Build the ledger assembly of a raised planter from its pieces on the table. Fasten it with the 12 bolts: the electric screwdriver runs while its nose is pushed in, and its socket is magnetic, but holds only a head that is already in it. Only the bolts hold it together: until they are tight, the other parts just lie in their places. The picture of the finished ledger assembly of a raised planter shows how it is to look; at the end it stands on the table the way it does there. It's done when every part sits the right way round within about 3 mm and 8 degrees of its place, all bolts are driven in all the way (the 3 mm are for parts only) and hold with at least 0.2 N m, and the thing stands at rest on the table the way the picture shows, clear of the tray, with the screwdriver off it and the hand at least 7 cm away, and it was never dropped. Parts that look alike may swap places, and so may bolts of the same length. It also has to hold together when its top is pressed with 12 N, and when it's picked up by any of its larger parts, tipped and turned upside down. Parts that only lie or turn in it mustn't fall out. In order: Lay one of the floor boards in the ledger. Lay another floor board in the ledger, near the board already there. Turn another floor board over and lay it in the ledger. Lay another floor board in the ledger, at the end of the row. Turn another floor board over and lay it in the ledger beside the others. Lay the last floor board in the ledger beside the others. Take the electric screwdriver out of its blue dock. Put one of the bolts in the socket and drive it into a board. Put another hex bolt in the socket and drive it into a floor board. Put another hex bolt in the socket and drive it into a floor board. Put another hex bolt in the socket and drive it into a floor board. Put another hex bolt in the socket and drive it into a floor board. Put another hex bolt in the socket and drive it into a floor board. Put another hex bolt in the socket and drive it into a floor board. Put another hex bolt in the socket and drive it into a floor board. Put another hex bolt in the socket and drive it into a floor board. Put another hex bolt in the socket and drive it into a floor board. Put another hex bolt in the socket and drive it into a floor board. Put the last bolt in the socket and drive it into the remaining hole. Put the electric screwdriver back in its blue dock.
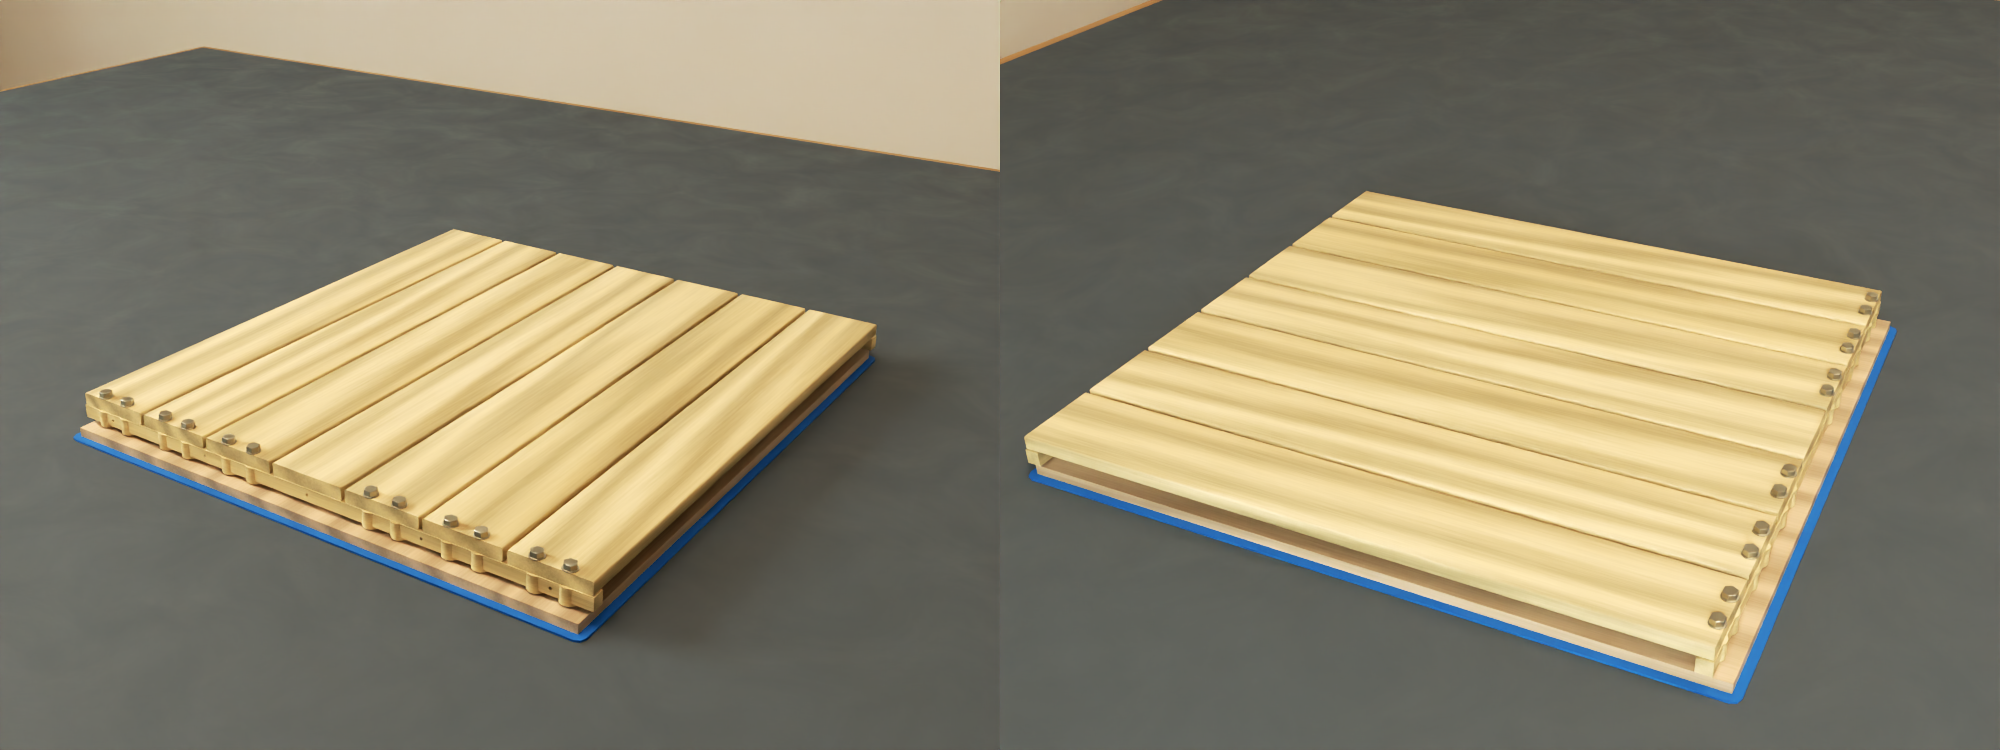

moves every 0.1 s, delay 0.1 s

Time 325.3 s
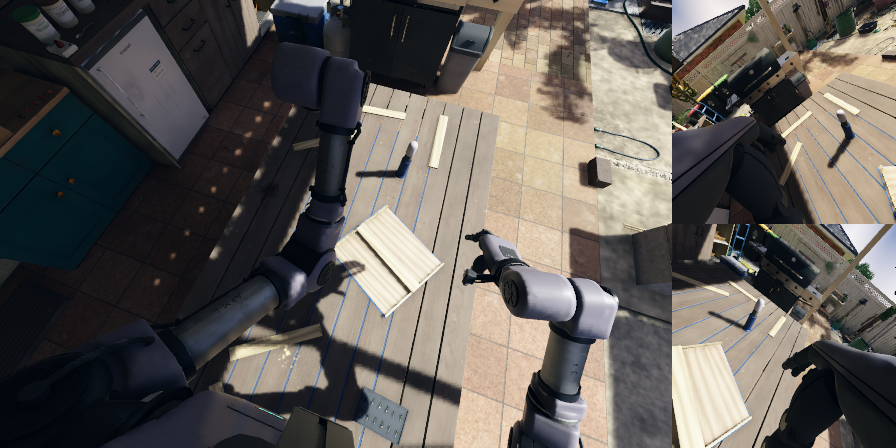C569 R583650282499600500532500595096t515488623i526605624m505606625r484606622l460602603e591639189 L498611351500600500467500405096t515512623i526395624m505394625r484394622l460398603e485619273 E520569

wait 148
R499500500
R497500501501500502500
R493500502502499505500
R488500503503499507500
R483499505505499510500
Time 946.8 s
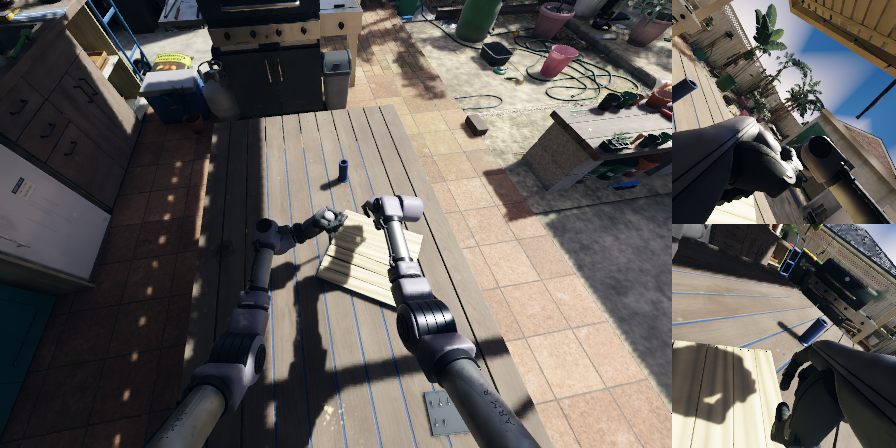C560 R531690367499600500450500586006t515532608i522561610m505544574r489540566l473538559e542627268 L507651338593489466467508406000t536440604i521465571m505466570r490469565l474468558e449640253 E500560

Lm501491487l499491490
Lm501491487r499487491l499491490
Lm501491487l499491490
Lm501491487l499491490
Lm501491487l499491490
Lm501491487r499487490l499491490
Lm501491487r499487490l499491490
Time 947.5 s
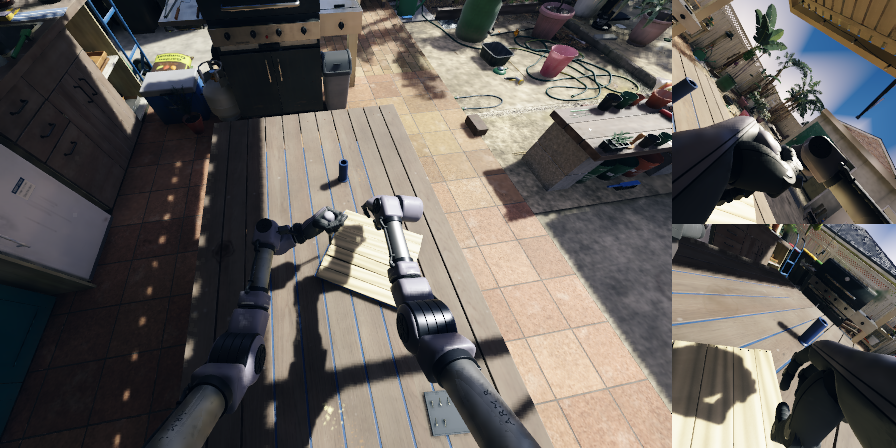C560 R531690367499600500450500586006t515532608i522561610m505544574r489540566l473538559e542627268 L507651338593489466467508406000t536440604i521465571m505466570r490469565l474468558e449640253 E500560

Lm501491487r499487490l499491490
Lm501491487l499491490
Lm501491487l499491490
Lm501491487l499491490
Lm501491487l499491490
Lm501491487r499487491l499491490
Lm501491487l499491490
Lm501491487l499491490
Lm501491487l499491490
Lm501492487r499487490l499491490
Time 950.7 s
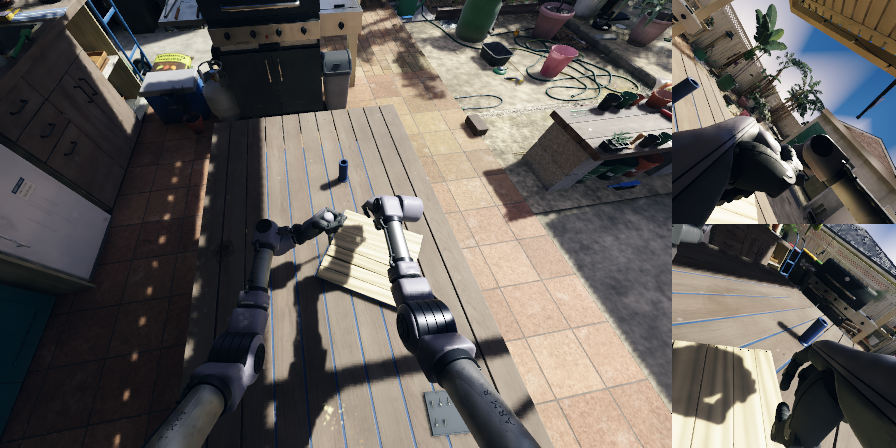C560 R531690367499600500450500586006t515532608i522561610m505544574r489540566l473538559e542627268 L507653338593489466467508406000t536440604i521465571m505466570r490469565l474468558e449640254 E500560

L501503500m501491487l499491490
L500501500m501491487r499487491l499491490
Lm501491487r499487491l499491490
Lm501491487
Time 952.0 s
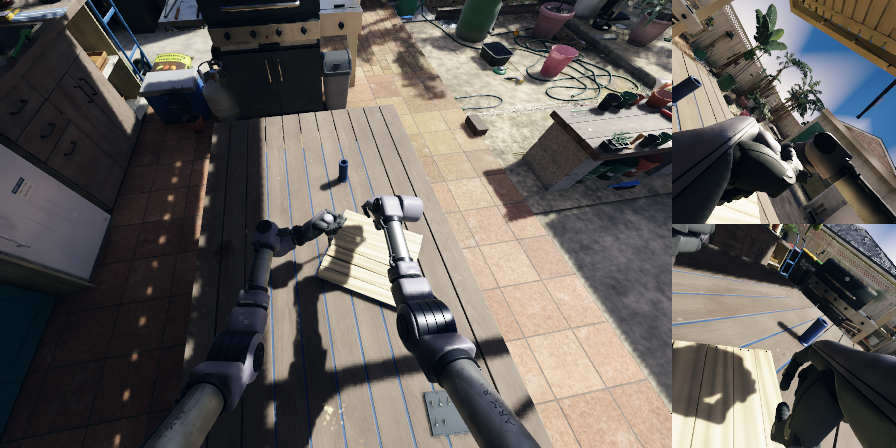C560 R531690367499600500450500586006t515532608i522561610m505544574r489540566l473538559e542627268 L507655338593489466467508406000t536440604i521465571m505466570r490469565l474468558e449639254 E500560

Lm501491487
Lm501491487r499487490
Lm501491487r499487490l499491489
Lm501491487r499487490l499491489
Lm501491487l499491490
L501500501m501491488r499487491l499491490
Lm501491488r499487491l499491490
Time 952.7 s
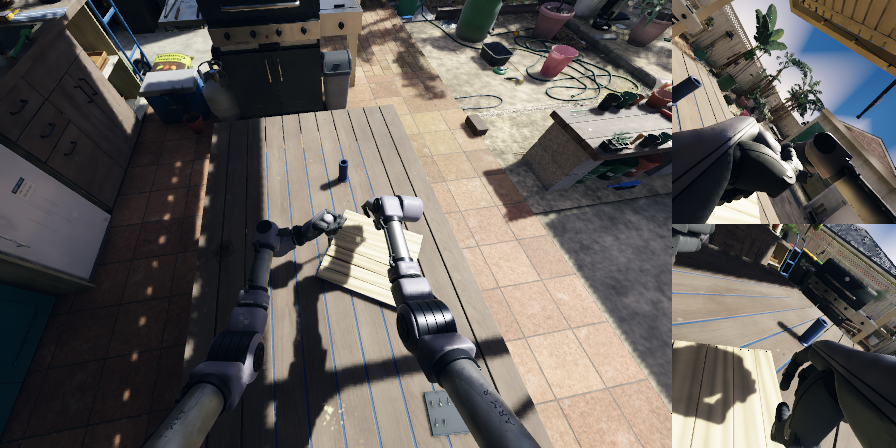C560 R531690367499600500450500586006t515532608i522561610m505544574r489540566l473538559e542627268 L507655338593489466467508406000t536440604i521465571m505466570r490470564l474468558e449639254 E500560

Lm501491488r499487491l499491490
Lm501491488r499487491l499491490
Lm501491488l499491490
Lm501491488l499491490
Lm501491487l499491490
Lm501491487l499491490
Lm501491487
Lm501491488
Lm501491488
Lm501491488
Lm501491487
Lm501491487
Lm501491488r499487490
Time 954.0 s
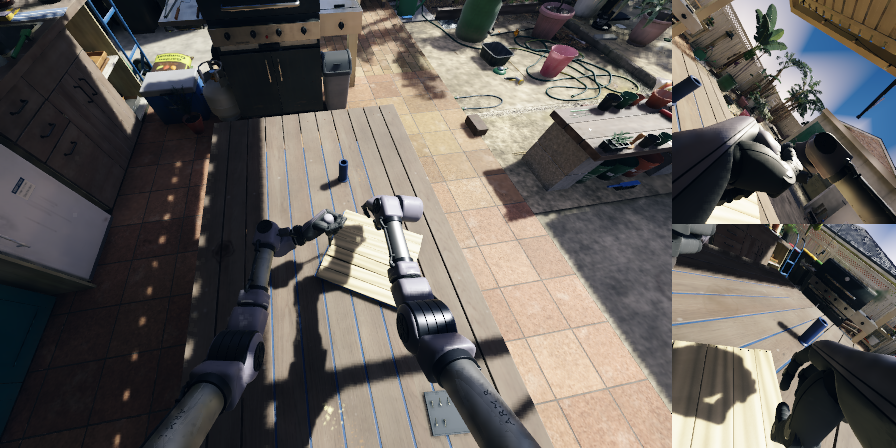C560 R531690367499600500450500586006t515532608i522561610m505544574r489540566l473538559e542627268 L507655338593489466467508406000t536440604i521465571m505466570r490469565l474468558e449639254 E500560

Lm501491488r499487490
Lm501491488r499487490
Lm501491488r499487491
Lm501491488r499487491
L500501501m501491488r499487491
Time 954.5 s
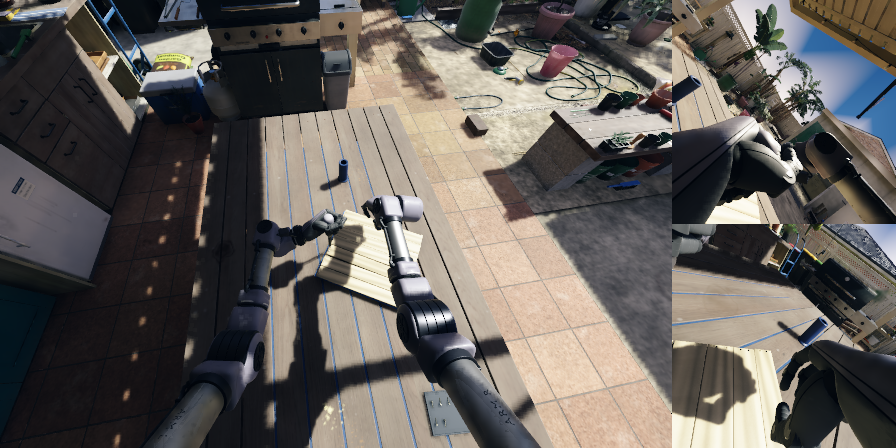C560 R531690367499600500450500586006t515532608i522561610m505544574r489540566l473538559e542627268 L507655338593489466467508406000t536440604i521465571m505466570r490469565l474468558e449639254 E500560

R500503500e500504500 L500503501m501491487l499491491e500503501
R500506501e500507500 L500505500m501491487e500507500
R500500500e500500500 L500500500m501491487e500500500
Lm501491487
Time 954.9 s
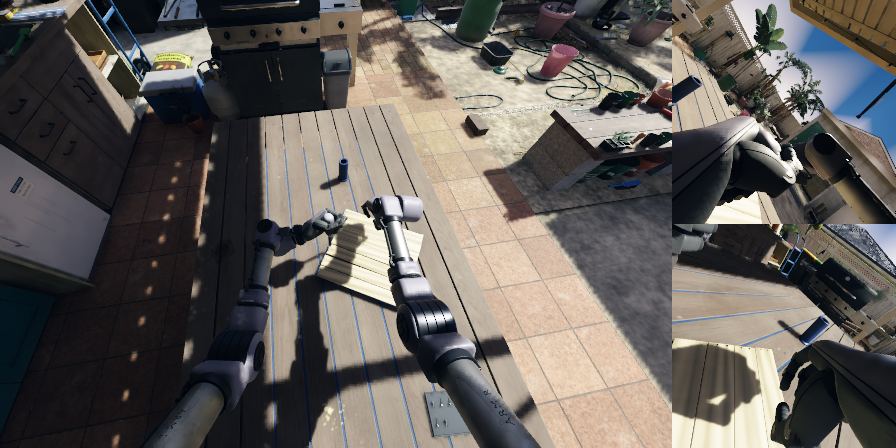C560 R534689363499600500451500587006t515532608i522561610m505544574r489540566l473538559e544626264 L509654335593489465466507406000t536440604i521465571m505466570r490469565l474468558e450638252 E500560

Lm501491487r499487490
Lm501491487r499487490
Lm501491488r499487490
Lm501491488
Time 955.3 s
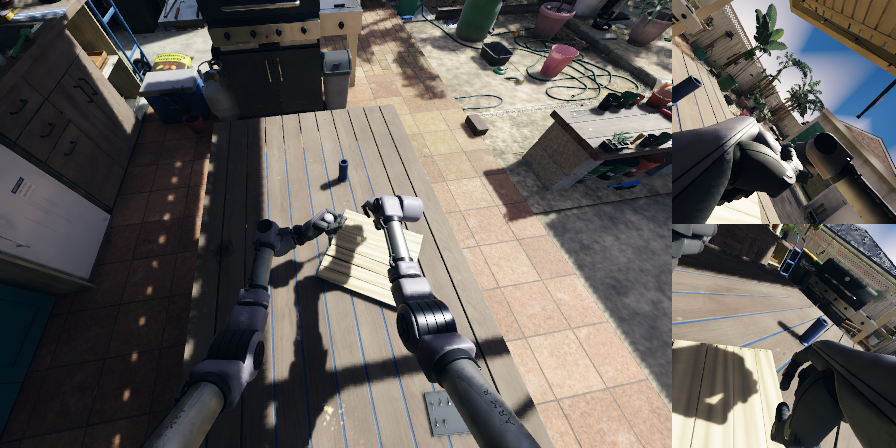C560 R531690367499600500450500586006t515532608i522561610m505544574r489540566l473538559e542627268 L507655338593489466466508406000t536440604i521465571m505466570r490469565l474468558e449639255 E500560

Lm501491487
Lm501491487r499487491
Lm501491487r499487491
Lm501491487
Lm501491487r499487490
Lm501491487r499487490
Lm501491487r499487490
Lm501491487
Lm501491487
Lm501491487r499487491
Lm501491487r499487491
Lm501491487
Lm501491487r499487490
Lm501491487r499487490
L500500499m501491487r499487490
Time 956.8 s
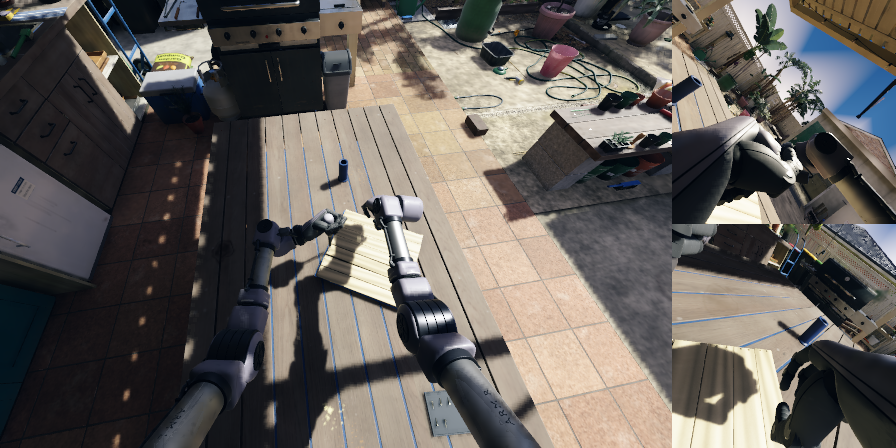C560 R531690367499600500450500586006t515532608i522561610m505544574r489540566l473538559e542627268 L507655338593489466466508406000t536440604i521465571m505466570r490469565l474468558e449639255 E500560

L500500498m501491487l499491490
L500500498m501491487l499491490
L500499499m501491487r499487491l499491490
L499499500m501491488r499487491l499491490
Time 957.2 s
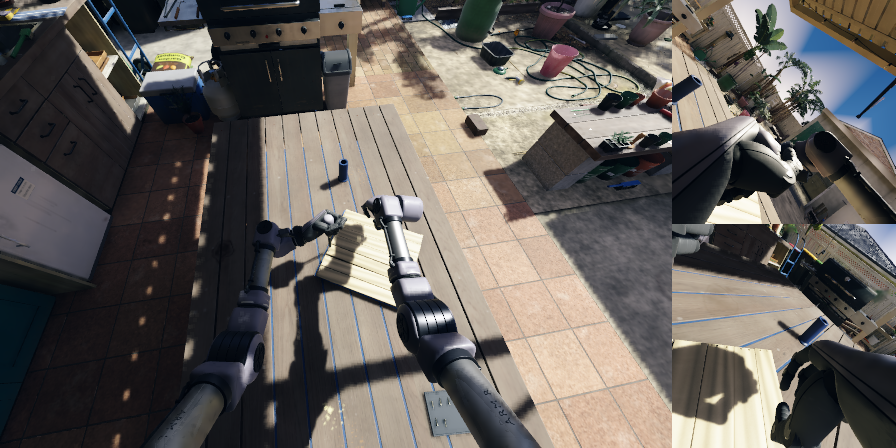C560 R531690367499600500450500586006t515532608i522561610m505544574r489540566l473538559e542627268 L507655338593489466466508406000t536440604i521465571m505466570r490469565l474468558e449639254 E500560

L499500501m501491488r499487491l499491490
L499501501m501491487r499487490l499491490
L500501502m501491487r499487490l499491490
Lm501491487r499487490l499491490
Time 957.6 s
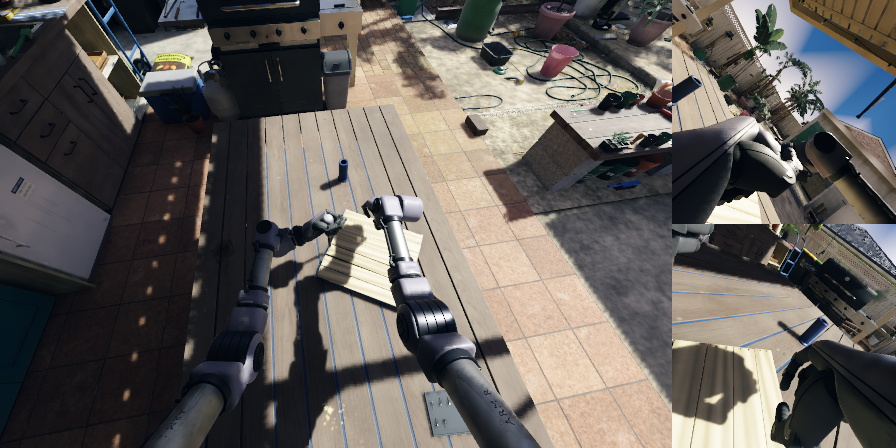C560 R531690367499600500450500586006t515532608i522561610m505544574r489540566l473538559e542627268 L507655338593489466466508406000t536440604i521465571m505466570r490469565l474468558e449639254 E500560

Lm501491487r499487491l499491490
L501500500m501491487r499487491l499491490
Lm501491487l499491490
Lm501491487r499487490l499491490
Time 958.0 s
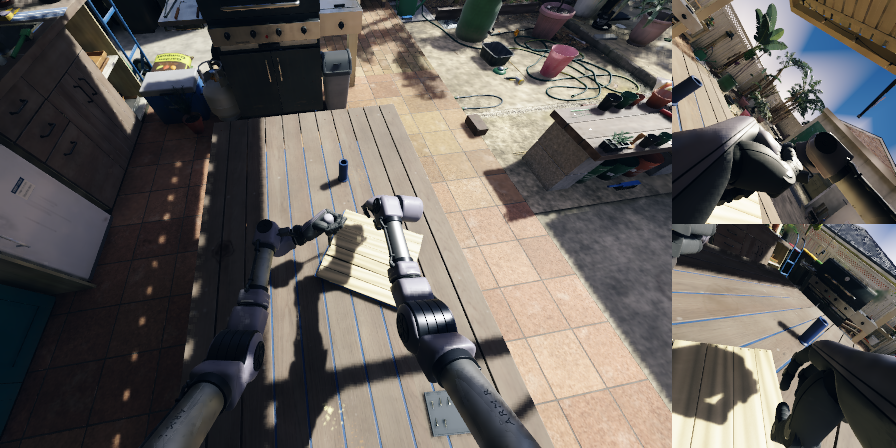C560 R531690367499600500450500586006t515532608i522561610m505544574r489540566l473538559e542627268 L507655338593490466467508406000t536440604i521465571m505466570r490469565l474468558e449639255 E500560

L500499499m501491487r499487490l499491490
Lm501491487r499487490l499491490
Lm501491487r499487491l499491490
Lm501491487r499487491l499491490
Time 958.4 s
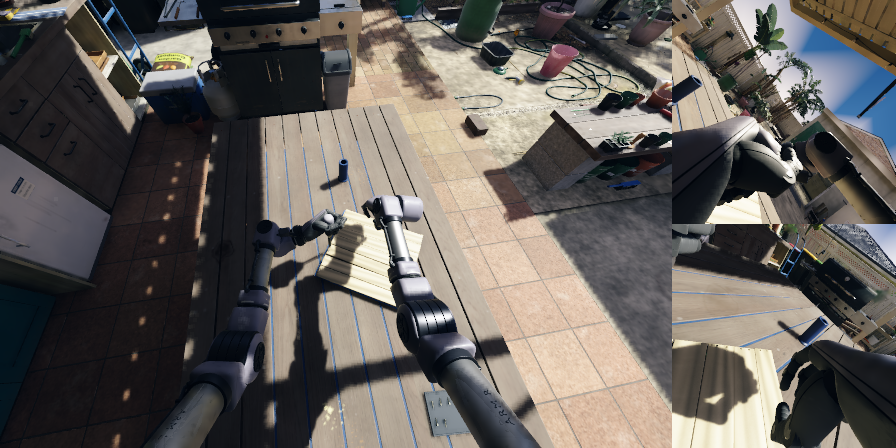C560 R531690367499600500450500586006t515532608i522561610m505544574r489540566l473538559e542627268 L507655338593489466467508406000t536440604i521465571m505466570r490469565l474468558e449639254 E500560

Lm501491487r499487491l499491490
Lm501491487l499491490
Lm501491487r499487490l499491490
Lm501491487r499487490l499491490
Lm501491487r499487490l499491490
Lm501491488r499487491l499491490
L500500500m501491488r499487491l499491490
Lm501491487r499487491l499491490
Lm501491487l499491490
Lm501491487r499487490l499491490
Lm501491487r499487490l499491490
Lm501491487r499487490l499491490
Lm501491488r499487491l499491490
Lm501491488r499487491l499491490
Lm501491487r499487491l499491490
L500500501m501491487l499491490
Lm501491487r499487490l499491490
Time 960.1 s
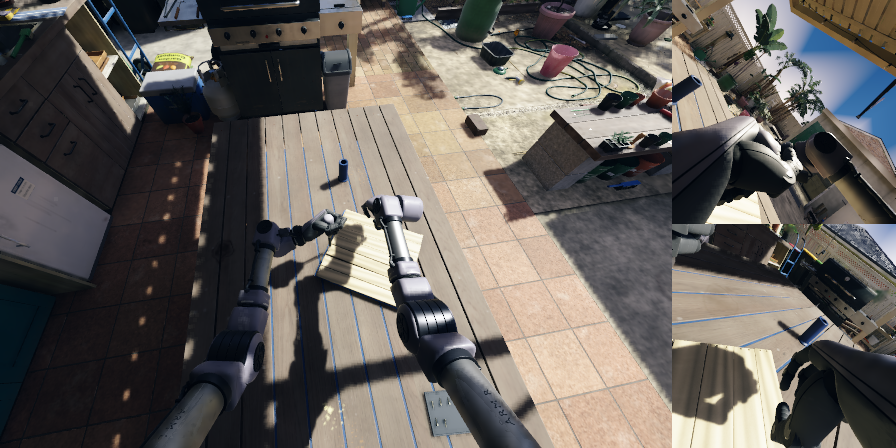C560 R531690367499600500450500586006t515532608i522561610m505544574r489540566l473538559e542627268 L507655338593489466467508406000t536440604i521465571m505466570r490469565l474468558e449639254 E500560

L500500502m501491487r499487490l499491490
L500501502m501491487r499487490l499491490
Lm501491488r499487491l499491490
L501501500m501491488r499487491l499491490
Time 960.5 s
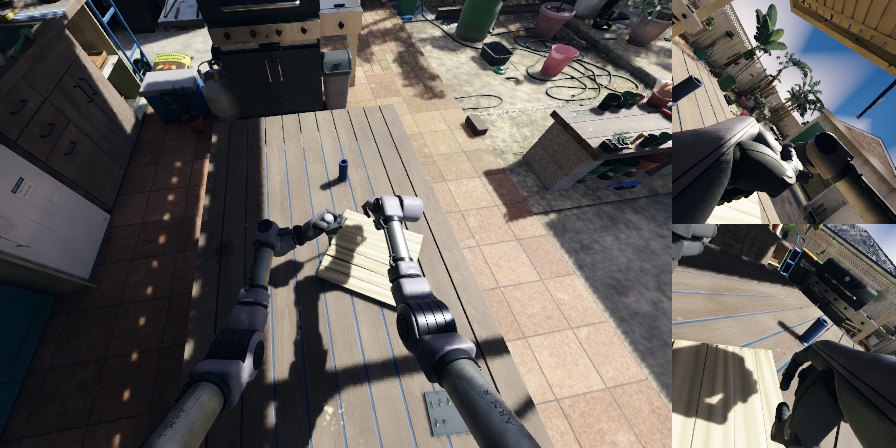C560 R531690367499600500450500586006t515532608i522561610m505544574r489540566l473538559e542627268 L507655338593489466467508406000t536440604i521465571m505466570r490469565l474468558e449639255 E500560

L501501499m501491487r499487491l499491490
L501501498m501491487l499491490
Lm501491487l499491490
L500500499m501491487l499491490
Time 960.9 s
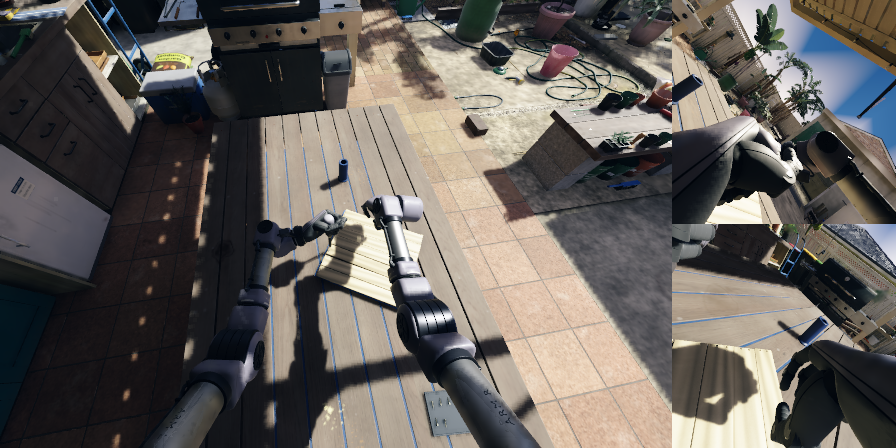C560 R531690367499600500450500586006t515532608i522561610m505544574r489540566l473538559e542627268 L507656338593489466467508406000t536440604i521465571m505466570r490469565l474468558e449639255 E500560

L499500499m501491487l499491490
L498501500m501491487r499487490l499491490
Lm501491487r499487490l499491490
L499501501m501491488r499487490l499491490
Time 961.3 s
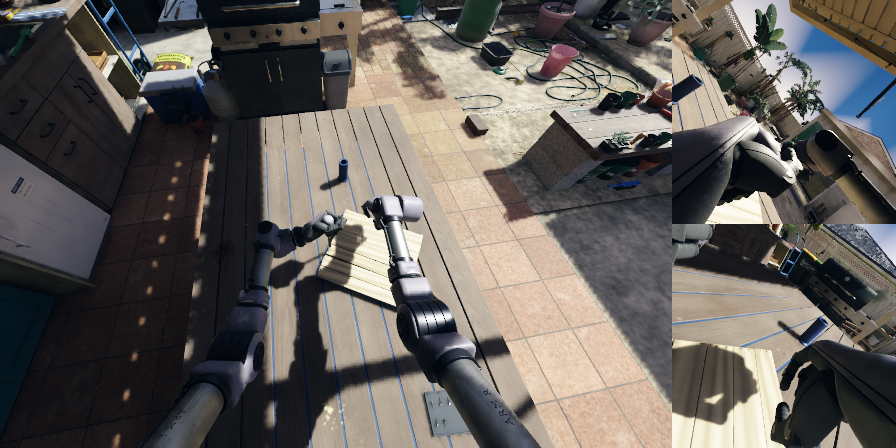C560 R531690367499600500450500586006t515532608i522561610m505544574r489540566l473538559e542627268 L507656338593489466466508406000t536440604i521465571m505466570r490469565l474468558e448639255 E500560

L499501501m501491488r499487491l499491490
L499501502m501491488r499487491l499491490
Lm501491487r499487491l499491490
L501500502m501491487l499491490
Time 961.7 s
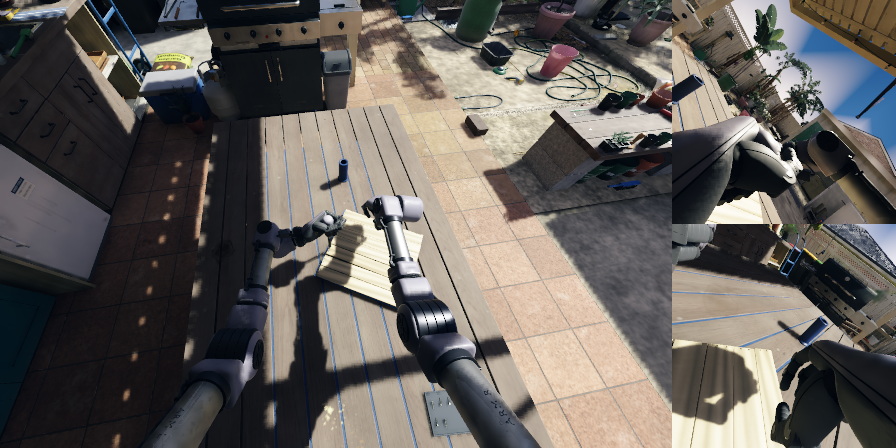C560 R531690367499600500450500586006t515532608i522561610m505544574r489540566l473538559e542627268 L506656338593488466466508406000t536440604i521465571m505466570r490469565l474468558e448638256 E500560

Lm501491487r499487490l499491490
L501500501m501491487r499487490l499491490
L502501501m501491488r499487490l499491490
L502501500m501491488r499487491l499491490
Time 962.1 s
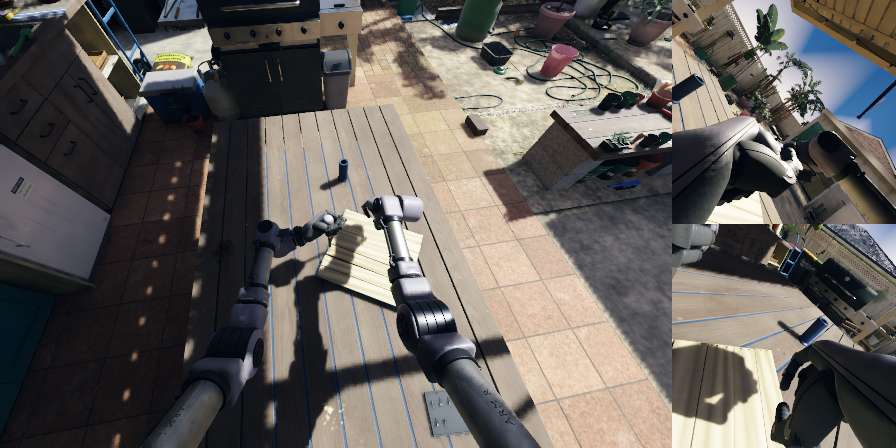C560 R531690367499600500450500586006t515532608i522561610m505544574r489540566l473538559e542627268 L507657338593488466467507406000t536440604i521465571m505466570r490469565l474468558e448638256 E500560

Lm501491488r499487491l499491490
L501501499m501491487r499487491l499491490
L501500498m501491487r499487491l499491490
L500500498m501491487r499487491l499491490
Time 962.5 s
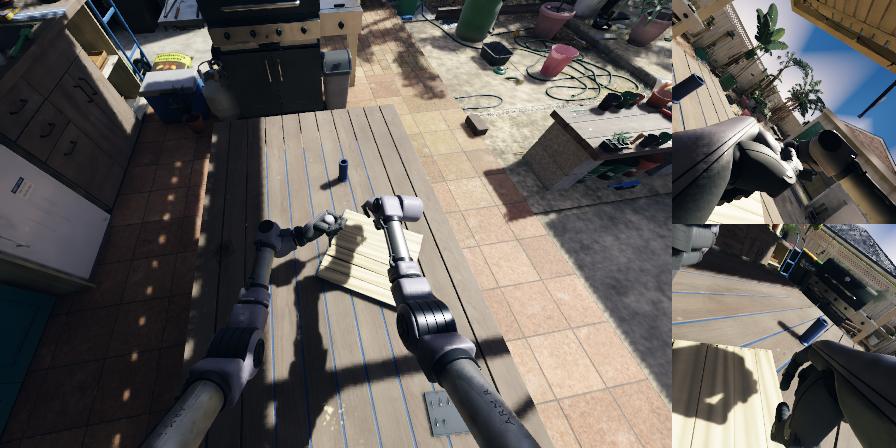C560 R531690367499600500450500586006t515532608i522561610m505544574r489540566l473538559e542627268 L507657338593489466467507406000t536440604i521465571m505466570r490469565l474468558e449639255 E500560

L499500499m501491488r499487491
L498500501m501491488
Lm501491487
Lm501491487r499487490
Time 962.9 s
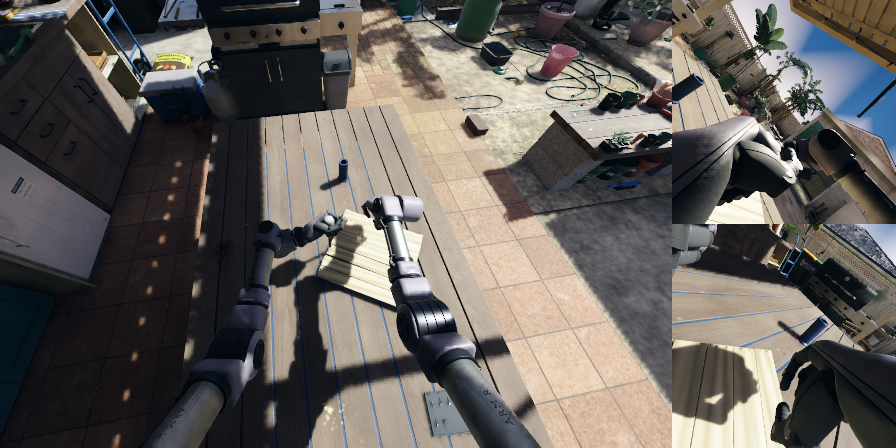C560 R531690367499600500450500586006t515532608i522561610m505544574r489540566l473538559e542627268 L507657338593489466467508406000t536440604i521465571m505466570r490469565l474468558e449638256 E500560

Lm501491487r499487490
Lm501491488r499487490
Lm501491488r499487491l499491491
Lm501491488r499487491l499491491
Lm501491487r499487491l499491491
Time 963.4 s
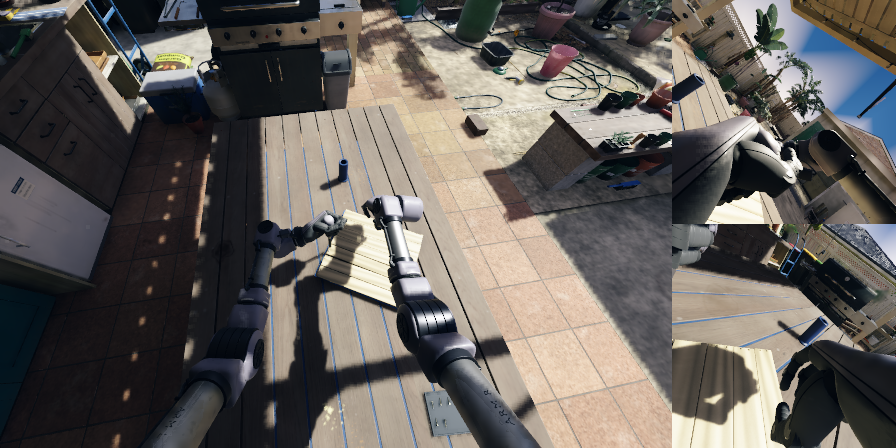C560 R531690367499600500450500586006t515532608i522561610m505544574r489540566l473538559e542627268 L507657338593489466467507406000t536440604i521465571m505466570r490469565l474468558e449638256 E500560

Lm501491487l499491490
Lm501491487l499491490
Lm501491487r499487490l499491490
Lm501491487r499487490l499491490
R500502500 L500502500m501491487r499487490l499491490
R500503500 L500503500m501491487r499487491l499491490e500502501
R500502500 Lm501491487r499487491l499491490
